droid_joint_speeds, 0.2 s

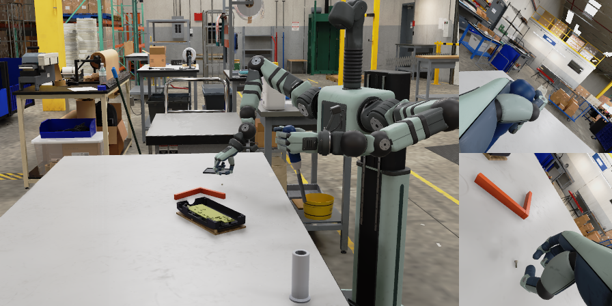R joints 151 54 -12 135 5 35 -51, 408 -325 37, 8 0 -100, 100 -3 8, 6, tips 15 26 90, 15 53 92, 6 36 62, -8 34 55. L joints 153 77 11 99 -22 -18 10, 566 334 322, 34 -94 1, -94 -34 0, 0, tips 30 -54 86, 16 -29 65, 5 -27 63, -7 -23 59. Torso joints 643. Base. Camera 1300 1561 589, -43 -88 -22, -90 44 -1

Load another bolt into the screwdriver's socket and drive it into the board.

[0.29, 0.20, -0.31, -0.19, -0.30, -0.68, -0.93, 0.93, 0.000, 0.000, 0.000, 0.000, 0.000, 0.000, 0.000, 0.000, 0.000, 0.000, 0.000, 0.000, 0.00, 0.00, 0.00, 0.00, 0.00, 0.00, 0.00, 1.00, 0.000, 0.000, 0.000, 0.000, 0.000, 0.000, 0.000, 0.000, 0.000, 0.000, 0.000, 0.000, -0.002, 0.000, 0.000, 0.00]
